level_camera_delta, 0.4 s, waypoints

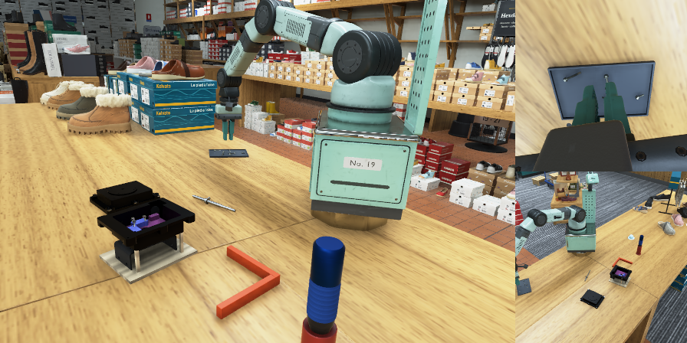R -104 327 1374, -1 100 0, 96 1 28, 12. Camera 389, 1 32 95, 100 -4 0

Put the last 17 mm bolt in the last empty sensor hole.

R504502504500498499500
